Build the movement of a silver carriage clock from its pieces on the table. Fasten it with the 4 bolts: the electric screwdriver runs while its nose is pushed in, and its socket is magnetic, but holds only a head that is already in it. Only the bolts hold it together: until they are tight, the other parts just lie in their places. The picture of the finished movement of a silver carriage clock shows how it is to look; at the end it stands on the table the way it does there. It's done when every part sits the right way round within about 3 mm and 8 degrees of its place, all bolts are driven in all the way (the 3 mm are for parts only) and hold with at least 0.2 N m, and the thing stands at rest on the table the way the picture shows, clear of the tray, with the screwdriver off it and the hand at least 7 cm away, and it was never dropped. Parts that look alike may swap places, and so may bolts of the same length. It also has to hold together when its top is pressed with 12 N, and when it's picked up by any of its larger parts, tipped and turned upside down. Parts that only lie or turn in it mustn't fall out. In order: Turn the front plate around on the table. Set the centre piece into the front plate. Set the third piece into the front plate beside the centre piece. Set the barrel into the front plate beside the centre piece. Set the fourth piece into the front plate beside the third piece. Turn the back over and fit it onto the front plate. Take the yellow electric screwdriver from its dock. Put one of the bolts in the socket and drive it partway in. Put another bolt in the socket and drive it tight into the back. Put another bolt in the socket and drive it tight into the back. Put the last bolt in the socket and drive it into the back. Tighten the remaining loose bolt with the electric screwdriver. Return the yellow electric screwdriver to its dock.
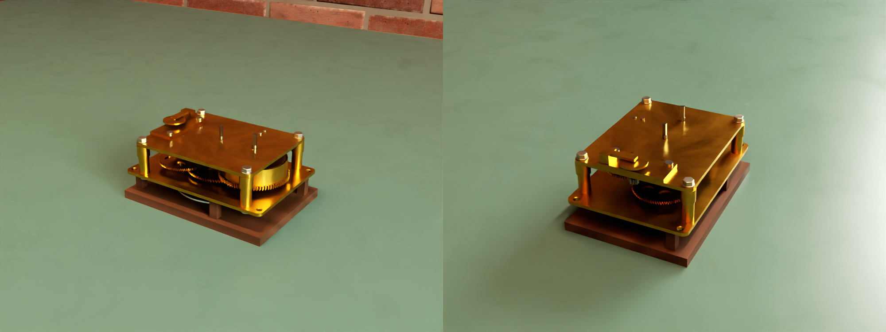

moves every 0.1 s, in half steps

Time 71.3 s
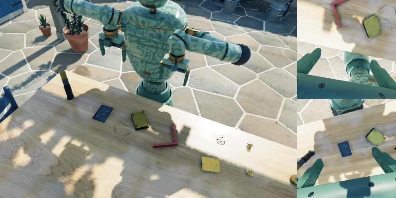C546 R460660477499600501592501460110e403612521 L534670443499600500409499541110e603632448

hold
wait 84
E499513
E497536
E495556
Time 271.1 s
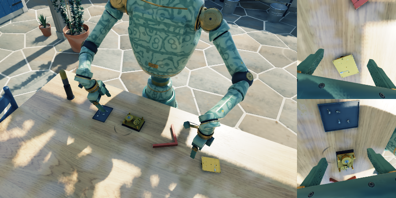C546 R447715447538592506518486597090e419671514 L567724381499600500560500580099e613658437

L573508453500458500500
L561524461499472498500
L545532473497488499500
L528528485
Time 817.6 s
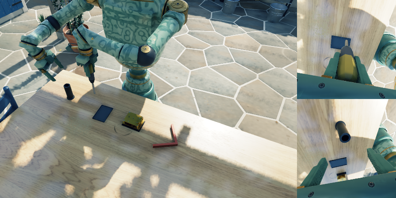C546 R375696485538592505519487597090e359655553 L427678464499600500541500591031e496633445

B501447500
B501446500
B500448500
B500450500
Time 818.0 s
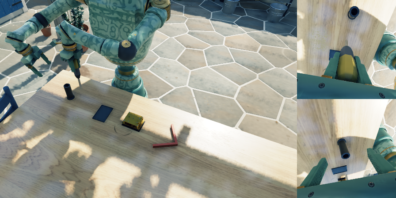C546 R354696494538592505519487597090e338655562 L406678473499600500541500591031e476633454

B501453500
B501457500
B500462500
B500468500
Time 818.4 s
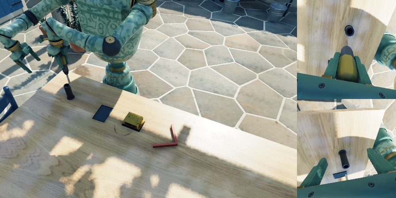C546 R337696502538592505519487597090e321655569 L389678481499600500541500591031e459633461

B500474500
B500481500
R502498499 B501488500
B501494500
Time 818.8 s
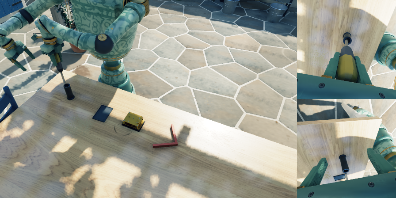C546 R329696505538592505519487597090e314655573 L381678484499600500541500591031e451633465

hold
hold
hold
hold
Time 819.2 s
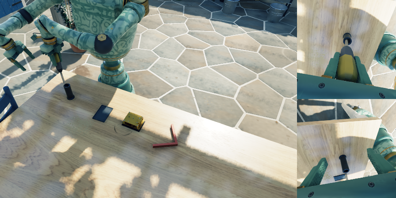C546 R329695505538592505519487597090e313655573 L381678484499600500541500591031e450633465

hold
hold
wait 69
L503498501
L503502503
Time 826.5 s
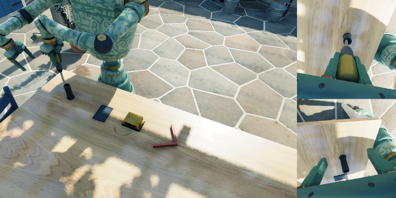C546 R329696505538592505519487597090e313655573 L381678484499600500541500591031e451633465

L503504503
L505504502
L505506502
L505506502
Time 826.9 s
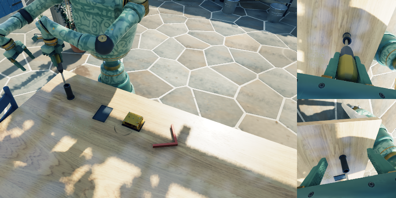C546 R329696505538592505519487597090e313655573 L382680485499600500541500591031e451634464

L505506502
L505508502
L505508502
L503508501
